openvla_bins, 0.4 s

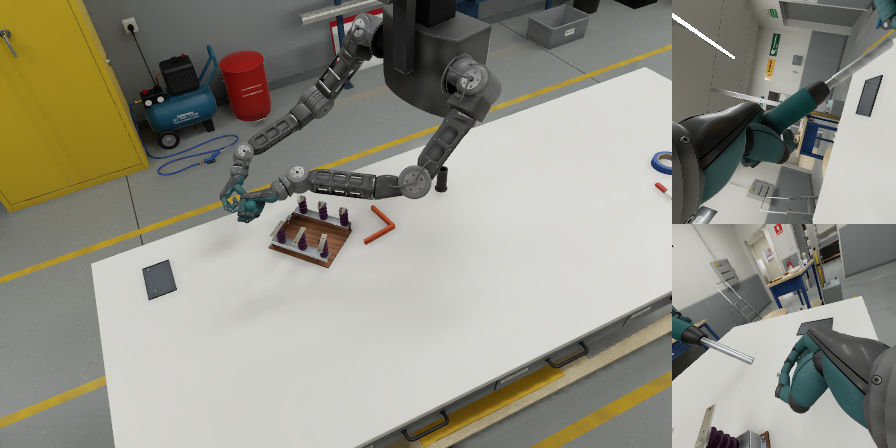R -332 -40 1764, 46 87 -14, -87 42 -27, 0, tips 18 39 106, 19 51 108, 6 44 66, -10 41 59. L -280 5 1540, -34 93 -9, 90 36 23, 0, tips 36 -63 103, 20 -36 70, 5 -35 69, -9 -32 63. Base. Camera 1340, -8 -69 -71

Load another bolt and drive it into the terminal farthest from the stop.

128 128 128 128 128 128 1 128 128 128 128 128 128 128 128 128 128 128 128 125 130 146 131 128 117 0 128 128 128 128 128 128 128 128 128 128 128 128 128 128 128
